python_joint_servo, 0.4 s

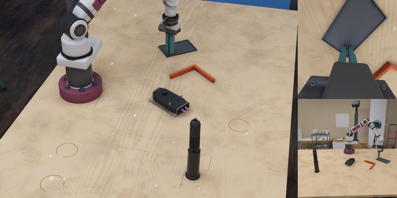R joints -52 50 91 -12 46 -32, 277 353 19, 0 -1 -100, 95 -31 0, 7. Camera 686 -1460 1160, -21 77 -60, 96 26 -1
arm.servo_j([-0.908, 0.874, 1.582, -0.214, 0.803, -0.551])
arm.gripper.move(0.007)

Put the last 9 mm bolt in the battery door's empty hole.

arm.servo_j([-0.912, 0.881, 1.573, -0.215, 0.805, -0.549])
arm.gripper.move(0.010)
